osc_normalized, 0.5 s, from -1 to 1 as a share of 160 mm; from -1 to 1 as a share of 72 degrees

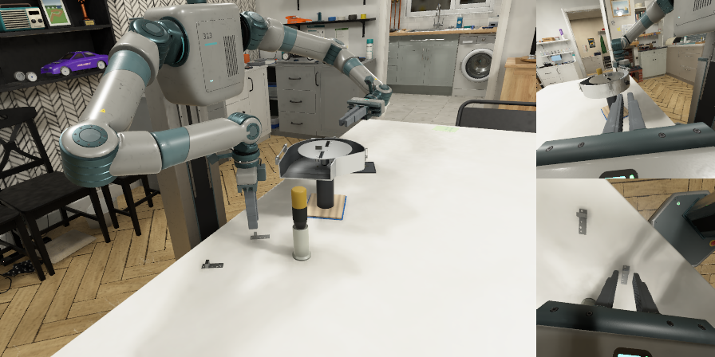R 397 -267 56, 0 1 -100, -54 84 1, 32. L 458 218 201, -17 -97 -15, -98 17 0, 10. Base. Camera 925 -927 563, -52 74 -42, 83 55 -8

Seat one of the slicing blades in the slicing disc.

[-0.001, 0.008, -0.176, 0.000, 0.000, 0.000, 0.51, 0.000, 0.000, 0.000, 0.000, 0.000, 0.000, 0.84, 0.000, 0.000, 0.000]
